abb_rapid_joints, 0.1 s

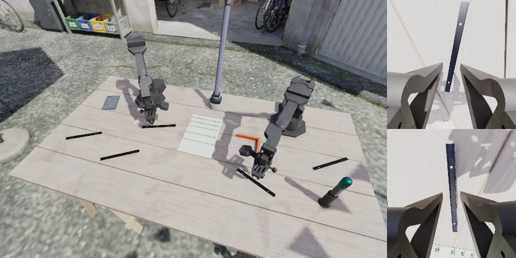R joints 30 -3 129 0 54 -80, 304 -327 810, -1 0 -100, -94 -34 1, 27. L joints 18 28 80 0 72 -92, 512 321 829, -1 1 -100, 94 -34 -1, 27. Camera 1066 196 1683, -64 -22 -73, -29 96 -3
T_ROB_R: MoveAbsJ [30.3,-3.3,129.4,0.2,54.2,-79.6], vmax, fine, tool0;
T_ROB_R: g_MoveTo 27.0;
T_ROB_L: MoveAbsJ [18.3,27.8,80.2,-0.4,72.5,-91.8], vmax, fine, tool0;
T_ROB_L: g_MoveTo 27.0;

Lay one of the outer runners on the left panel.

T_ROB_R: MoveAbsJ [30.2,-3.3,129.5,0.2,54.2,-79.6], vmax, fine, tool0;
T_ROB_L: MoveAbsJ [16.1,29.4,80.2,-0.6,70.5,-98.9], vmax, fine, tool0;
